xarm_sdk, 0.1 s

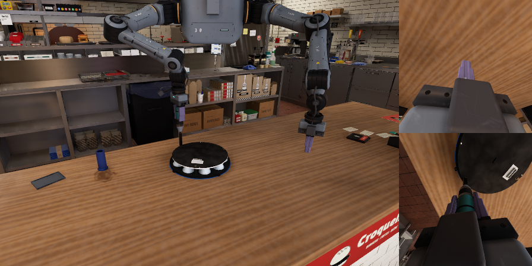R 306 -161 211, 0 0 -100, 84 55 0, 36. L 520 399 148, 0 0 -100, -46 -89 0, 0. Base. Camera 1440 -32 597, -92 -2 -38, -3 100 0
right.set_servo_cartesian([305.7, -161.3, 210.9, 179.9, -0.1, 123.1])
right.set_gripper_position(323)
left.set_servo_cartesian([519.7, 399.2, 147.8, 180.0, -0.2, -27.2])
left.set_gripper_position(0)
base.move(0.0, 0.0, 0.0)

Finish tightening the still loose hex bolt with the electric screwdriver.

right.set_servo_cartesian([306.2, -159.1, 210.0, 179.8, 0.2, 123.1])
right.set_gripper_position(8)
left.set_servo_cartesian([519.7, 399.1, 148.0, 180.0, -0.2, -27.2])
base.move(0.0, -0.1, 0.0)
